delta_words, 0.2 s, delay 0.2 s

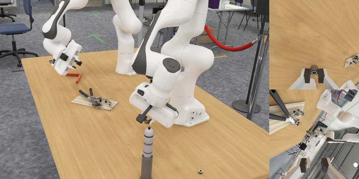R -307 576 1619, 70 23 -67, 49 -84 24, 28. L 76 621 1099, -25 94 23, -81 -33 48, 15. Camera 1522, 1 41 91, 100 -4 0

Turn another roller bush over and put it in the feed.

R right 36 down 1 near 48 tipnear 8 tipright 10 L left 78 up 37 away 57 tipaway 13 ccw 8 tipleft 7 close 15
